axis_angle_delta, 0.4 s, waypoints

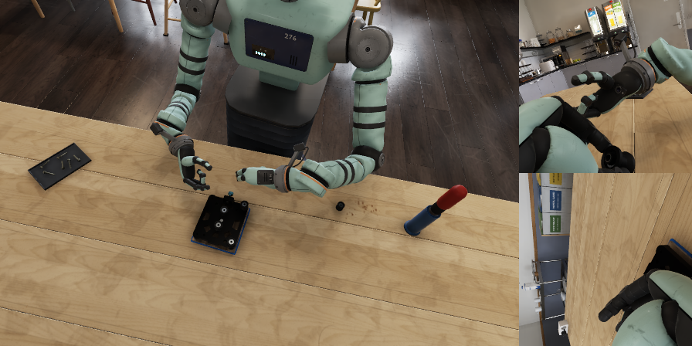R 510 -43 935, 23 89 40, 68 14 -71, 21, tips 13 16 104, 13 63 106, 5 36 62. L 445 26 890, -30 -53 -79, -54 78 -32, 5, tips 13 -26 104, 13 -50 106, 5 -37 53. Base. Camera 846 158 1554, -53 -12 -84, -32 94 7

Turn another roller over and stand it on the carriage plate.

right position: 0.0 0.0 0.0; gripper: 2.1; thumb: 0.0 0.0 0.0; index: 0.0 0.0 0.0; middle: 0.0 0.0 -0.1
left position: 4.4 -1.2 4.1; rotation: -0.90 0.26 0.35 17.4; gripper: 0.0; thumb: 0.1 -0.9 -0.2; index: 0.1 0.9 -0.3; middle: 0.0 0.0 0.0
base: 0.0 0.0 0.0
